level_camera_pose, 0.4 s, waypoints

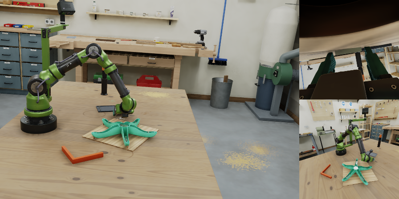R -122 607 1640, -25 53 81, -96 0 -29, 63. Camera 626, 2 30 95, 100 -7 0
R470652660475553581404500471063

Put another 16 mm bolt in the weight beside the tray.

R470650660475553581404500471062
